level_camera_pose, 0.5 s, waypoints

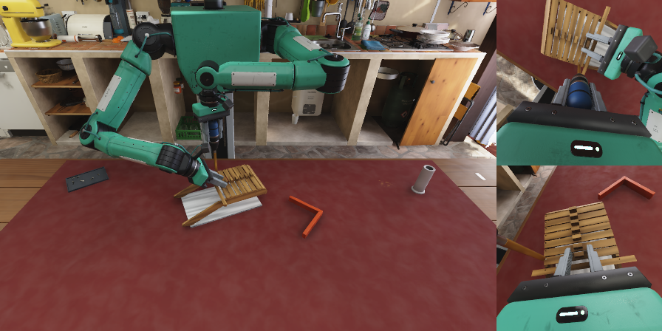R -91 602 715, 69 67 29, 39 0 -92, 30. L -116 459 785, 0 100 -1, -85 0 -52, 36. Base. Camera 700, 0 60 80, 100 -1 0
R477650429569567529539500408030 L471615446500600499415500448036 B500500500

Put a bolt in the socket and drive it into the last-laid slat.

L471615446500600500414500449000 B500500501
